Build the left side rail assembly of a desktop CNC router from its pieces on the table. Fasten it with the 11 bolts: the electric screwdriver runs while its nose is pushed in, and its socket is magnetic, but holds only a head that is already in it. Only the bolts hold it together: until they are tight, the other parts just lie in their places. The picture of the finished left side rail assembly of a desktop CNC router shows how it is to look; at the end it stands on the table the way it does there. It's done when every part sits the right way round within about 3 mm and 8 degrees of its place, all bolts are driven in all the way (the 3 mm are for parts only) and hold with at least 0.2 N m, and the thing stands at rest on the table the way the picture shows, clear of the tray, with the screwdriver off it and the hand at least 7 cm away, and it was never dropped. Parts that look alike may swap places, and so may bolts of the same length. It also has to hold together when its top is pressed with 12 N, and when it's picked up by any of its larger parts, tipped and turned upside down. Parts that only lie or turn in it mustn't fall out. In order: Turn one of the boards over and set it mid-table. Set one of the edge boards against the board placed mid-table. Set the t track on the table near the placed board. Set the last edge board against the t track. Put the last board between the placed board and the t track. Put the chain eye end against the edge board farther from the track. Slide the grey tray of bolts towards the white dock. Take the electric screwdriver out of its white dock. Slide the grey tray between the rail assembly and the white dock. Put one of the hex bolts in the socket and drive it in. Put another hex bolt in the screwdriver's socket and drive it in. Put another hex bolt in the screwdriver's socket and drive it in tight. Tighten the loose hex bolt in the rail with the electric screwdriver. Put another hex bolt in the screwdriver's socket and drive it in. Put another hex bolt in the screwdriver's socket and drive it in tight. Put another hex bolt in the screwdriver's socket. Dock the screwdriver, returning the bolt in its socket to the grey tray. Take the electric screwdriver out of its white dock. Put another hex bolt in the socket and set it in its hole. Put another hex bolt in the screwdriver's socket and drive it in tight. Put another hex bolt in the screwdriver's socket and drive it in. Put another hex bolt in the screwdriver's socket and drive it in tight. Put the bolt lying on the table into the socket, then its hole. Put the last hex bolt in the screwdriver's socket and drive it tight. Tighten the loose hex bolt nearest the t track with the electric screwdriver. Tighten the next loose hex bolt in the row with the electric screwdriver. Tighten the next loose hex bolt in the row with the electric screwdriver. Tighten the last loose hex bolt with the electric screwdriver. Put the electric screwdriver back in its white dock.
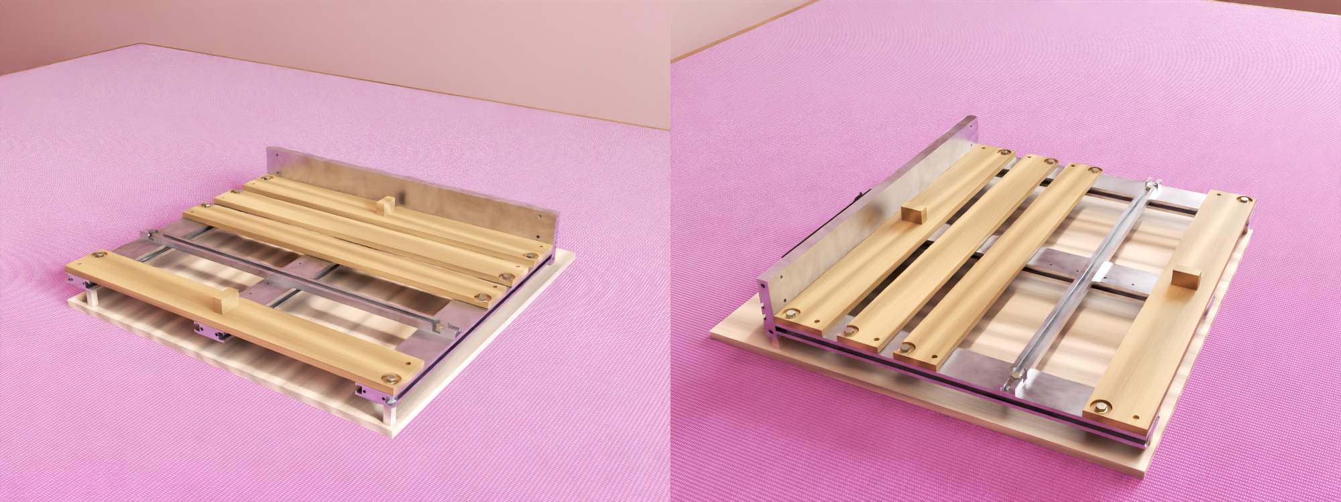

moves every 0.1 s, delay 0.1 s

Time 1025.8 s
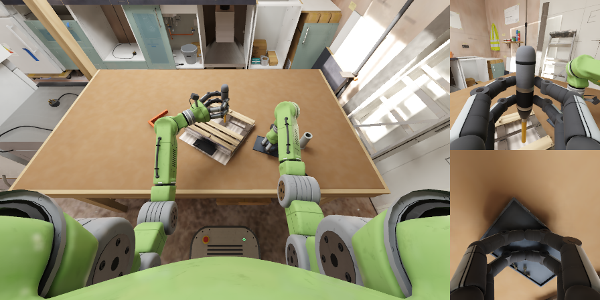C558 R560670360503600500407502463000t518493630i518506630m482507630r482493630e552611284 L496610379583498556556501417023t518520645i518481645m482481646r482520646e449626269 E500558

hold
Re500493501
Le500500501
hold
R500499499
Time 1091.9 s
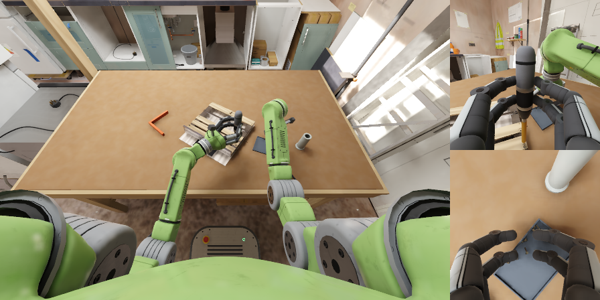C558 R565664369528594517533507406020t518482631i518517631m482518631r482483631e548625286 L510624358578499563563501422022t519519645i518481645m482481646r482520646e449633243 E500558

Rt500502500i500496500m500496500r500504500
Rt500502500
Rt500503500
R500501499t500501499i500498499m500498499r500502499
R500502499t500502499i500495498m500495498r500505498
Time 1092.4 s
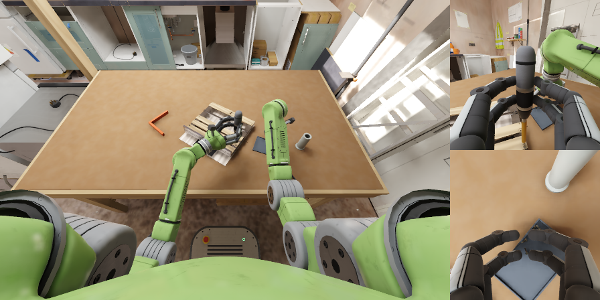C558 R565664369528594517533507406011t518485631i518513631m482513631r482487631e548625285 L510624358578499563563501422022t519519645i518481645m482481646r482520646e449633243 E500558

R501502499t500502499
R501502499t500502501i500501501m500501501r500499501
R500503499t500501501i500503501r500497501
R499503499
R499502499
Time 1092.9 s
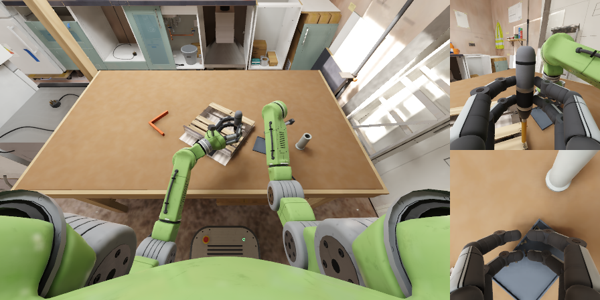C558 R566666369528594517533507406008t518487631i518512630m482511631r482489631e548626285 L510624358578499563563501422022t519519645i518481645m482481646r482520646e449633243 E500558

R499503499m500501500
R500506499
R500507499
R500506499
R500504499
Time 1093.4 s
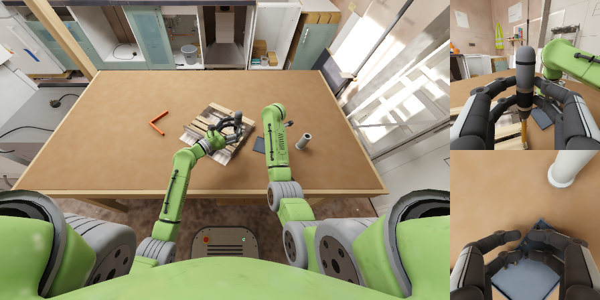C558 R565669369528594517533507406009t518487631i518512631m482512631r482488631e548626285 L510624358578499563563501422022t519519645i518481645m482481646r482520646e449633243 E500558

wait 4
Rr500499501
hold
Rm500501501
hold
hold
Rr500498501
Rt500504500i500496500m500497501r500503501
Rt500505500i500495500m500496501r500504501
Rt500505500i500495500m500496501r500505500
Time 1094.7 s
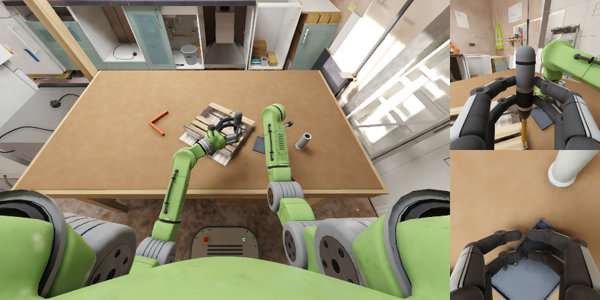C557 R565670370528594517533507406005t518489631i518511631m482511630r482489631e548627285 L510624358578499563563501422022t519519645i518481645m482481646r482520646e449633243 E500558

Rt500504500i500495500m500495500r500505500
Rt500504500i500496500m500495500r500505500
Rt500501499i500497499m500498500r500502499
Rt500503497i500494496m500494497r500506496
R500501499t500506495i500489493m500490494r500510493
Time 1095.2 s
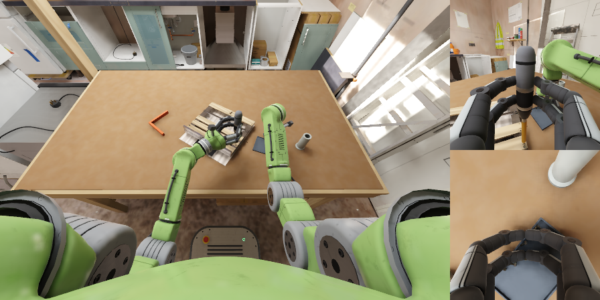C557 R565669370528594517533507406000t518493631i518507631m482507631r482493631e548627285 L510624358578499563563501422022t519519645i518481645m482481646r482520646e449633243 E500558

Rt500507495i500488492m500488493r500512492
hold
hold
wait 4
Re500495498
Le500500501
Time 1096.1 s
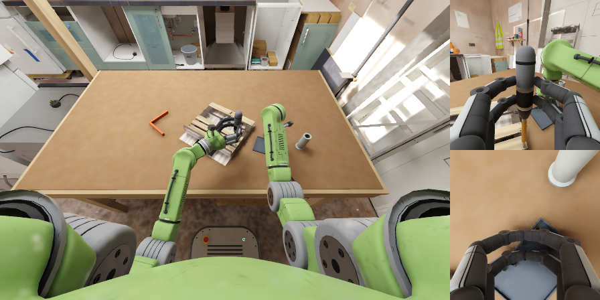C558 R565670370528594517533507406000t518494630i518505630m482507630r482493631e548627285 L510624358578499563563501422022t519519645i518481645m482481646r482520646e449633243 E500558

Re500497499
R500498499
R500496499
R500493498
R500490498
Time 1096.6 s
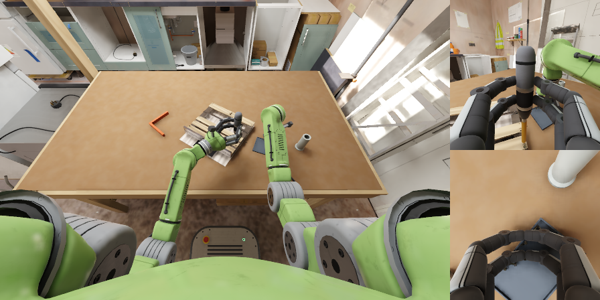C558 R565670369528594517533507406000t518494630i518505630m482507630r482493631e548626284 L510626358578499563563501422022t519519645i518481645m482481646r482520646e449634243 E500558

R499488498
R500490498
R500494499
Lt499471485r501457474
Lr501457474
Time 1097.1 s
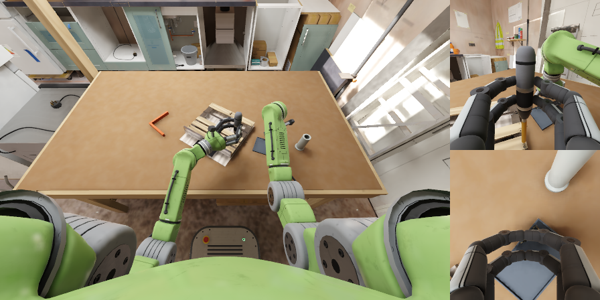C558 R565666369528594517533507406000t518494630i518505630m482507630r482493631e548625285 L510626358578499563563501422022t519519645i518481645m482481646r482520646e449634243 E500558

Lr501457474
Lm501543474r501457474
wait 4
R500499497 Lt501471485
R498499493
R496500488
R494501482
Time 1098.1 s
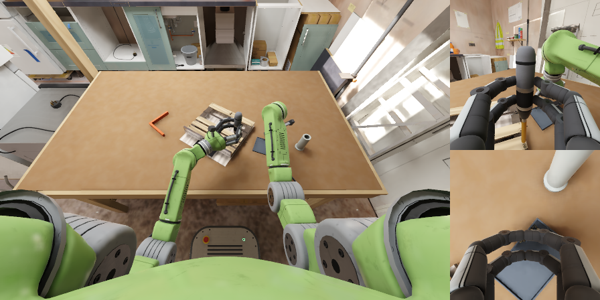C558 R565666368528594517533507406000t518494630i518505630m482507630r482493631e547626284 L510626358578499563563501422022t518520645i518481645m482481646r482520646e449634243 E500558

R493502479
R494503481
R496505487500500500500
R498507494
R499509498
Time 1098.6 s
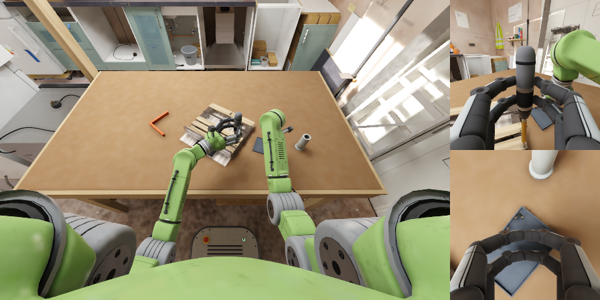C557 R562668360528594517533507406000t518494630i518505630m482507630r482493631e547629275 L510626358578499563563501422022t519520645i518481645m482481646r482520646e449634243 E500558

R500507500
R500504500t500506496i500490494m500489493
R500502499t500502497i500495496m500494495r500507495
Rt500497500i500503500m500501499r500499499
Rt500494501i500507501m500505500r500495500
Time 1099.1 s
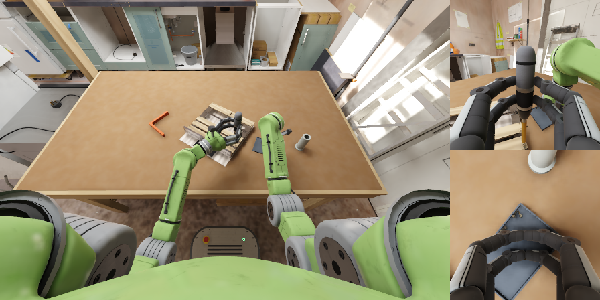C558 R562671359528594517533507406000t518494630i518505630m482507630r482493631e547630275 L510626358578499563563501422022t519520645i518481645m482481646r482520646e449634243 E500558

Ri500507501m500506501r500494500
Ri500505501m500507502r500494501
Rr500495501
Rm500505502r500498501
Rm500504502
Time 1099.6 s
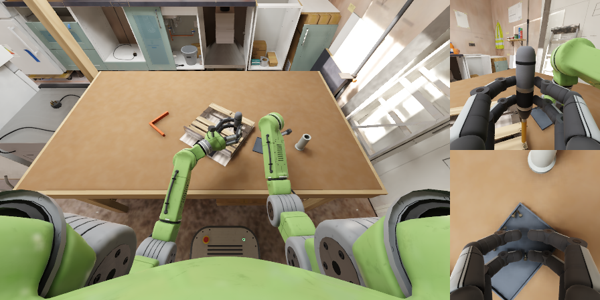C558 R562671359528594517533507406008t518488631i518512630m482512630r482487630e547630275 L510626358578499563563501422022t519520645i518481645m482481646r482520646e449634243 E500558

R500500499
R500499499m500503502
R501497499
R501493499t500496500i500504500m500507502r500497500
R501488499t500490500i500510500m500510500r500491500
R501485500t500490500i500510500m500508499r500491500
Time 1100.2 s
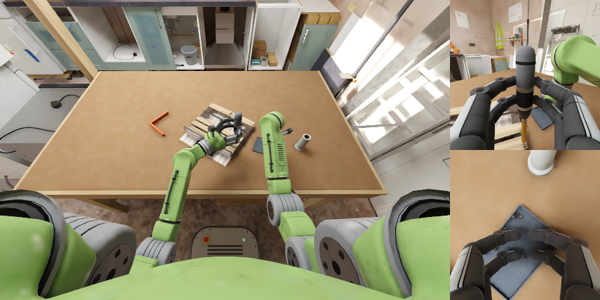C558 R562669359528594517533507406012t518486631i518514631m482517632r482485631e547629275 L510626358578499563563501422022t519520645i518481645m482481646r482520646e449634243 E500558

R500487500m500504499
R500492499
R500496499
hold
R500499499
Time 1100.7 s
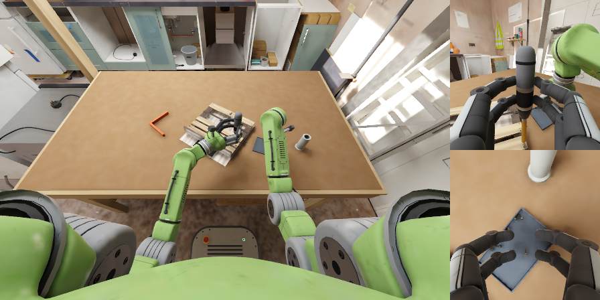C558 R562665359528594517533507406030t518477631i518523631m482523631r482477631e547628276 L510626358578499563563501422022t519520645i518481645m482481646r482520646e449634243 E500558

hold
Lr501457474
Lr501457474
Lr501457474
Li501543473r501457474
Li501543473r501457474
Li501543473r501457474
Li501543473r501457474
Li501543473m501543474r501457474
Li501543473m501543474r501457474
Li501543473m501543474r501457474
Li501543473m501543474r501457474
Li501543473m501543474r501457474
Li501543473m501543474r501457474
Li501543473m501543474r501457474
Li501543473m501543474r501457474
Li501543473m501543474r501457474
Li501543473m501543474r501457474
Li501543473m501543474r501457474
Li501543473m501543474r501457474
Li501543473m501543474r501457474
Li501543473m501543474r501457474
Li501543473m501543474r501457474
Li501543473m501543474r501457474
Li501543473m501543474r501457474
Li501543473m501543474r501457474
Li501543473m501543474r501457474
Li501543473m501543474r501457474
Li501543473m501543474r501457474
Li501543473m501543474r501457474
Li501543473m501543474r501457474
Li501543473m501543474r501457474
Li501543473m501543474r501457474
Li501543473m501543474r501457474
Li501543473m501543474r501457474
Li501543473m501543474r501457474
R500499499500500501500 Li501543473m501543474r501457474
R500500499499500504500 Li501543473m501543474r501457474
R499501499496500508500 Li501543473m501543474r501457474
R499502499494500511500 Li501543473m501543474r501457474
R499502500493500513500 Li501543473m501543474r501457474
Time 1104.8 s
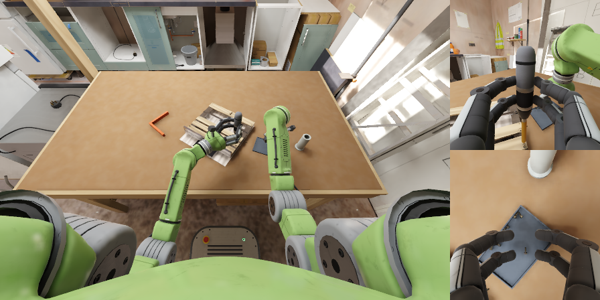C558 R562665359520597513533506406030t518477631i518523631m482523631r482477631e548627277 L510626358578499563563501422022t519520645i518481645m482481646r482520646e449634243 E500558

R499503499493500514500 Li501543473m501543474r501457474
R500501499495501512500 Li501543473m501543474r501457474
R500500499496501509500 Li501543473m501543474r501457474
Li501543473m501543474r501457474
Li501543473m501543474r501457474
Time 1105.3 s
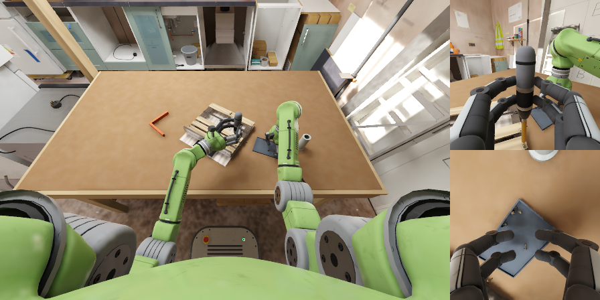C558 R561666359500600503531503405030t518477631i518523631m482523631r482477631e552622283 L509626358578499563563501422022t519520645i518481645m482481646r482520646e449634243 E500558

Li501543473m501543474r501457474
Li501543473m501543474r501457474
Li501543473m501543474r501457474
Li501543473m501543474r501457474
Li501543473m501543474r501457474
Li501543473m501543474r501457474
Li501543473m501543474r501457474
Li501543473m501543474r501457474
Li501543473m501543474r501457474
Li501543473m501543474r501457474
Li501543473m501543474r501457474
Li501543473m501543474r501457474
Li501543473m501543474r501457474
Li501543473m501543474r501457474
Li501543473m501543474r501457474
Li501543473m501543474r501457474
Li501543473m501543474r501457474
Li501543473m501543474r501457474
Li501543473m501543474r501457474
Li501543473m501543474r501457474
Li501543473m501543474r501457474
Li501543473m501543474r501457474
Li501543473m501543474r501457474
Li501543473m501543474r501457474
Li501543473m501543474r501457474
Li501543473m501543474r501457474
Li501543473m501543474r501457474
Li501543473m501543474r501457474
Li501543473m501543474r501457474
Li501543473m501543474r501457474
Lt499471486i501543473m501543474r501457474
Li501543473m501543474r501457474
Li501543473m501543474r501457474
Li501543473m501543474r501457474
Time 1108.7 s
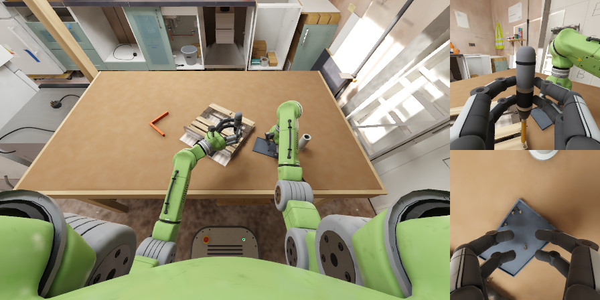C558 R561667359500600503531503405030t518477631i518523631m482523631r482477631e552622283 L510626358578499563563501422022t518520645i518481645m482481646r482520646e449634243 E500558

Li501543473m501543473r501457474
Li501543473m501543473r501457474
Li501543473m501543473r501457474
Rt500503500i500498500m500498500r500502500 Li501543473m501543473r501457474
R500500499t500507500i500493500m500492500r500505500 Li501543473m501543473r501457474
R499501499t500506500i500493500m500490500r500505500 Li501542473m501543473r501457474
Rm500495500r500505500 Lt501471485i501542473m501543473r501457474
Rt500502500i500495500m500495500r500505500 Li501542473m501543473r501457474
R500500498i500496500r500505500 Li501543473m501543473r501457474
